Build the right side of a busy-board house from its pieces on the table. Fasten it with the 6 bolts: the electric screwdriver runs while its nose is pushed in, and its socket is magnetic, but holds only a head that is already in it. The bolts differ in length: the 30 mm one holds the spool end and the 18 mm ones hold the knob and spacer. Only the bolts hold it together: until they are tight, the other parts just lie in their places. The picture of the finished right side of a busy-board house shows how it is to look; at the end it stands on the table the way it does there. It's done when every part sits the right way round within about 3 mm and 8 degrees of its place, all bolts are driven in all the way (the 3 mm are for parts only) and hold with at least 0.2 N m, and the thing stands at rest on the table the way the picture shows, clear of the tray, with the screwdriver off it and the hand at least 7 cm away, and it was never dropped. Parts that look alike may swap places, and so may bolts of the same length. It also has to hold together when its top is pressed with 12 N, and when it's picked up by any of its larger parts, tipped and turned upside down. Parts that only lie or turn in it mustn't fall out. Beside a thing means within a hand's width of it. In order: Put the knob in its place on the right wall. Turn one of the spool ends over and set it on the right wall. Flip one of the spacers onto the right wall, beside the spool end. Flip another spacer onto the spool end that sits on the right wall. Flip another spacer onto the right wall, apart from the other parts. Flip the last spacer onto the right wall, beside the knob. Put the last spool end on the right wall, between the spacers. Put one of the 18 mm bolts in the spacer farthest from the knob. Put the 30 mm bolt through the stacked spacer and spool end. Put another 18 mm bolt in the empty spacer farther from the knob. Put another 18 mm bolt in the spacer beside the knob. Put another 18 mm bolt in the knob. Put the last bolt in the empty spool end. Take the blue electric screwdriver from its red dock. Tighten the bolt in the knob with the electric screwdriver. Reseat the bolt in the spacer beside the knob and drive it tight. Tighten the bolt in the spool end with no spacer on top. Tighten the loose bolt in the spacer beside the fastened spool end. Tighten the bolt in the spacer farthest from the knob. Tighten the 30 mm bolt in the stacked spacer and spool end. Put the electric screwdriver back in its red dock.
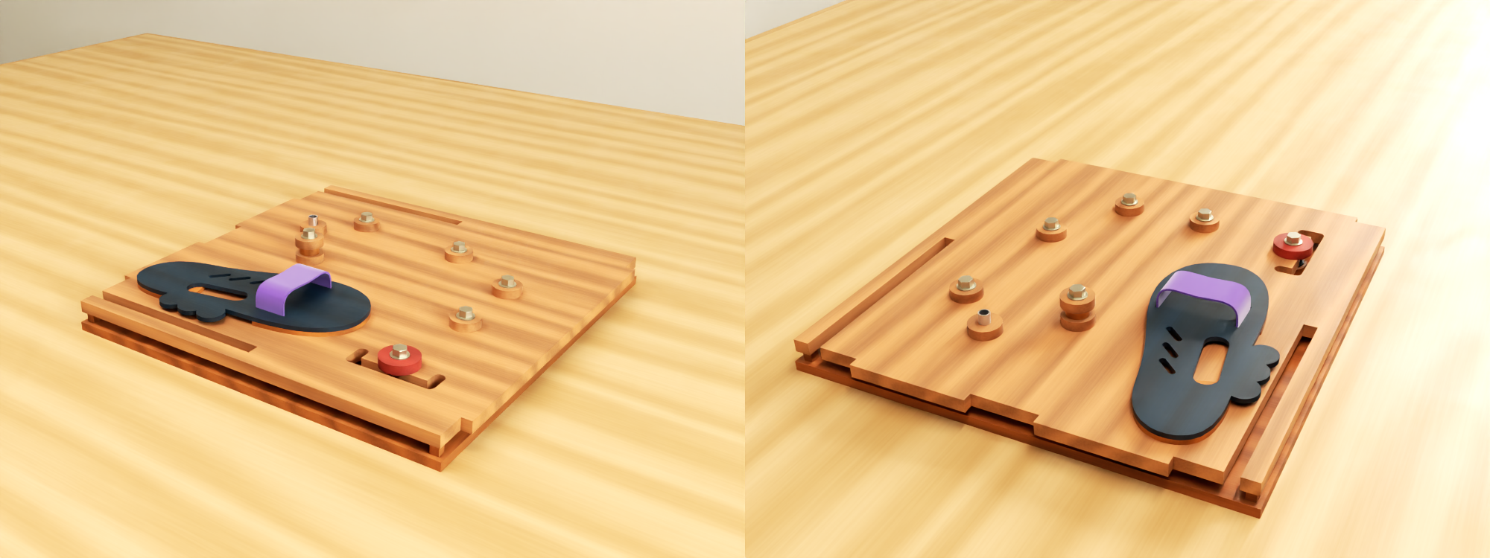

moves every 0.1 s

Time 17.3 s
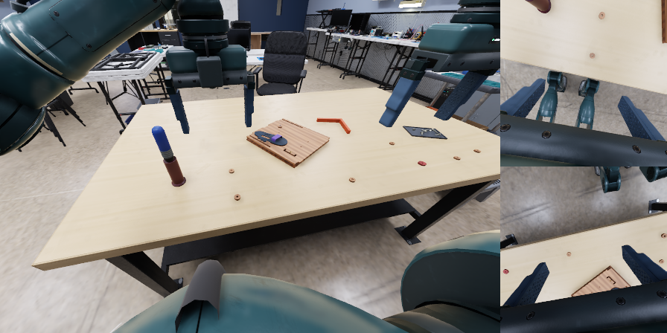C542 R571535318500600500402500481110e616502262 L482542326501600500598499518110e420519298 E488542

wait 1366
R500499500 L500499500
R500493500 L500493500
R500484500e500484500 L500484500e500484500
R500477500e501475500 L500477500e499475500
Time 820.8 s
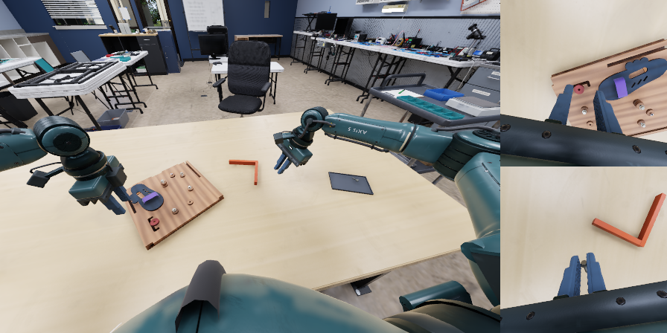C542 R521604360462592504451476584011e597548307 L412596320500600501482499598032e368534259 E488542

R446498488494506515500
R447497486494506515500
R448496485493506514500
R449496483493506514500
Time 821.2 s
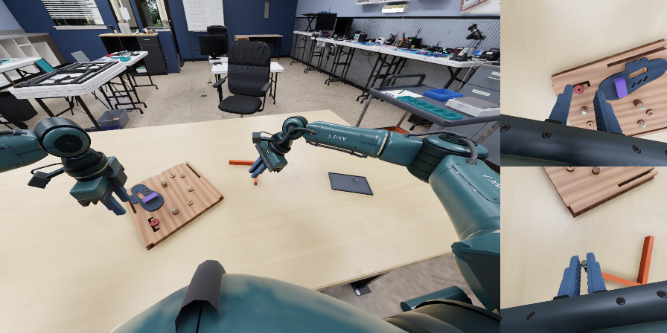C542 R497603355443582501465475590011e590553311 L412596320500600501482499598032e368534259 E488542

R449498479493506514500
R450498477493505514500e483512506
R450498475492504514500
R451498475492504513500
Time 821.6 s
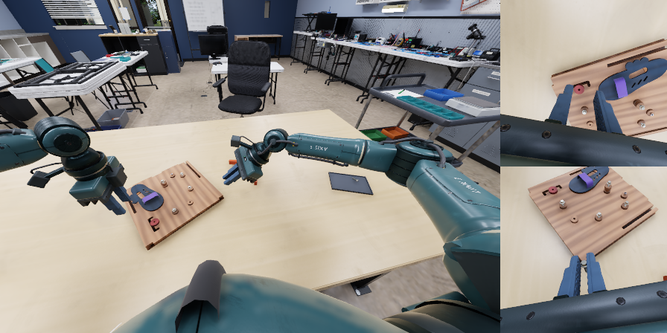C542 R475602346427568497477479595011e582558314 L412596320500600501482499598032e368534259 E488542

R451498475492504512500
R452498476493503512500
R453499475493503511500
R453499475493503511500
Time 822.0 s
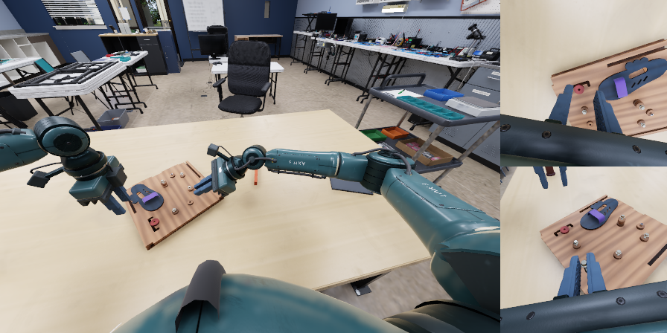C542 R453601335416554494485486598011e571566316 L412596320500600501482499598032e368534259 E488542

R452499477493502510500
R452500478493502509500
R453503478494502508500
R458510479495501507500e465517494
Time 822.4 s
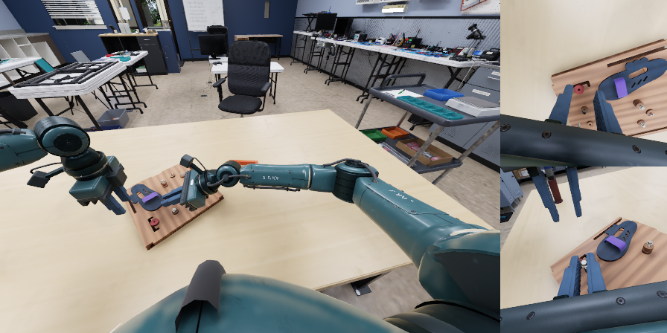C542 R432601326409540492489495599011e556573316 L412596320500600501482499598032e368534259 E488542

R468518484496501506500
R480522490497501504500
R491520496
R498515499499500501500
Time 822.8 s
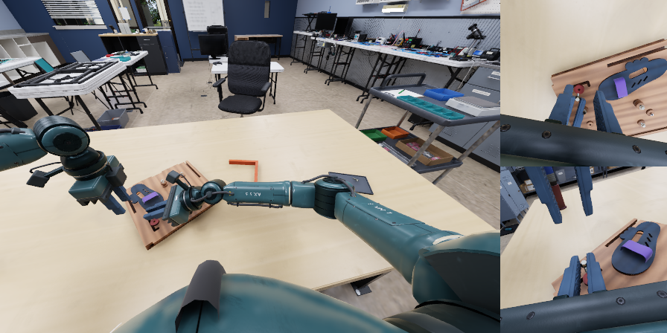C542 R422609321406534491490499599011e546582312 L412596320500600501482499598032e368534259 E488542

R501508500
R501503500
hold
R500501500
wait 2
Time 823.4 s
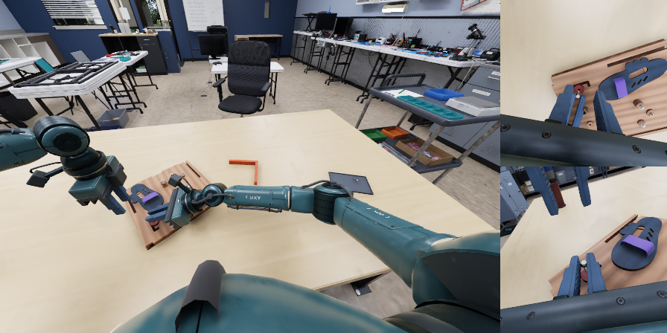C542 R422611321406533491490499599011e546584310 L412596320500600501482499598032e368534259 E488542

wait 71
R500501501
R501503501
R501504501
R500504500
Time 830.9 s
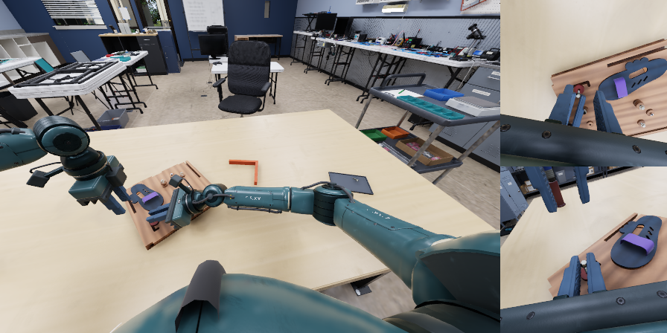C542 R422612321406534491490499599011e546585309 L412596320500600501482499598032e368534259 E488542

hold
R499502500
hold
R499502500
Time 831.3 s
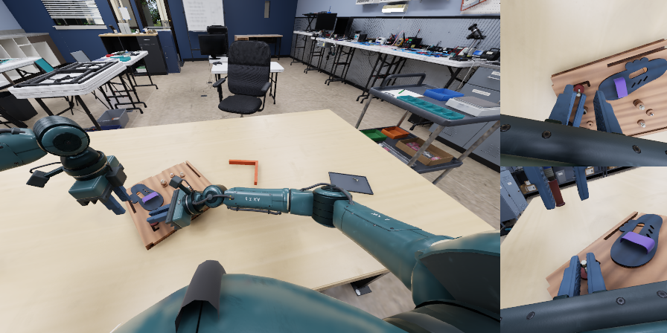C542 R422613321406534491490499599011e546585309 L412596320500600501482499598032e368534259 E488542

hold
R499501500
hold
R500501499
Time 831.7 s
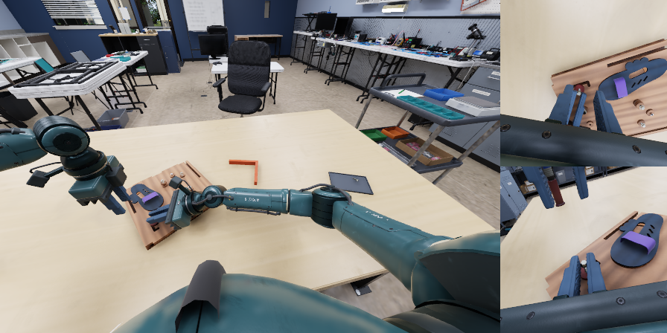C542 R422614321406533491490499599011e545586309 L412596320500600501482499598032e368534259 E488542

hold
R501500499
R501500501
R500500502
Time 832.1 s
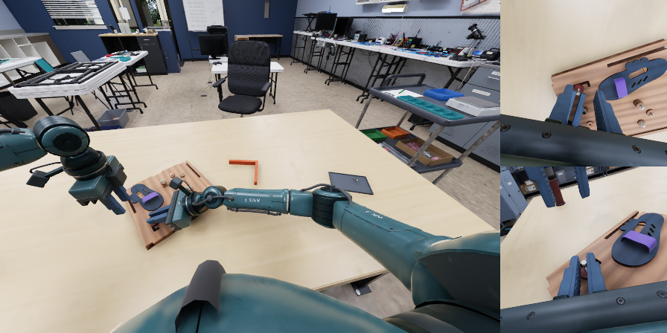C542 R422614321406534491490499599011e546586309 L412596320500600501482499598032e368534259 E488542

R499501501
hold
R500500499
hold
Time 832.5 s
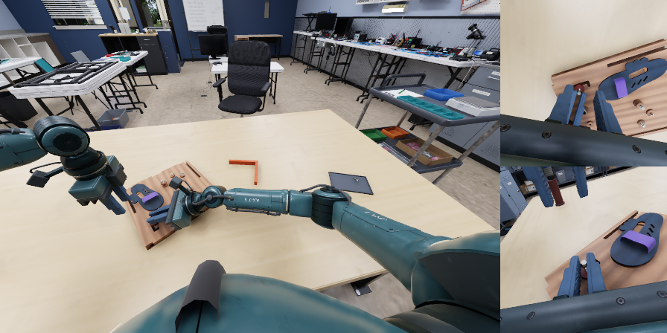C542 R422614321406533491490499599011e545586308 L412596320500600501482499598032e368534259 E488542

R500500500
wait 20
R500501500
hold
R500501500
